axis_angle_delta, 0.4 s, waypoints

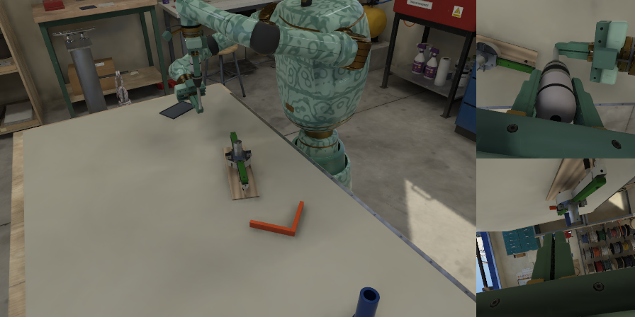R 522 -52 153, 0 90 -44, -100 0 1, 2. L 520 -39 309, 0 0 -100, -25 -97 0, 36. Base. Camera 908 1126 779, -34 -75 -57, -90 44 -5

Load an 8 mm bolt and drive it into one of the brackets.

right position: 0.0 0.0 -0.1; rotation: -0.95 -0.06 0.30 0.1; gripper: 1.7
left position: 0.0 0.0 0.1; rotation: 0.92 -0.39 0.04 0.3; gripper: 0.1
base: 0.0 0.0 0.0
